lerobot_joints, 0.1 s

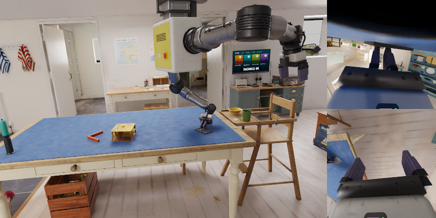R joints 73 102 -78 128 84 -77 37, 330 -499 453, 17 -3 -98, -17 -99 0, 94. L joints 20 28 -62 68 89 -84 55, 269 154 25, -68 -46 -57, 56 -83 0, 12. Torso joints 695. Base. Camera -520 -1169 587, 33 91 -26, 93 -35 -5
{"right_j1.pos": 73.2, "right_j2.pos": 102.1, "right_j3.pos": -77.6, "right_j4.pos": 127.7, "right_j5.pos": 84.1, "right_j6.pos": -76.6, "right_j7.pos": 36.8, "right_grip.pos": 100, "left_j1.pos": 19.9, "left_j2.pos": 28.3, "left_j3.pos": -61.8, "left_j4.pos": 68.3, "left_j5.pos": 89.1, "left_j6.pos": -84.3, "left_j7.pos": 55.1, "left_grip.pos": 13, "t1.pos": 694.9, "forward.pos": 0.0, "left.pos": 0.0, "turn_left.pos": 0.0}

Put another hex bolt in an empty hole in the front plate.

{"right_j1.pos": 73.2, "right_j2.pos": 102.1, "right_j3.pos": -77.6, "right_j4.pos": 127.7, "right_j5.pos": 84.1, "right_j6.pos": -76.6, "right_j7.pos": 36.8, "right_grip.pos": 100, "left_j1.pos": 19.9, "left_j2.pos": 28.3, "left_j3.pos": -61.8, "left_j4.pos": 68.2, "left_j5.pos": 89.0, "left_j6.pos": -84.1, "left_j7.pos": 55.0, "left_grip.pos": 0, "t1.pos": 694.8, "forward.pos": 0.0, "left.pos": 0.0, "turn_left.pos": 0.0}
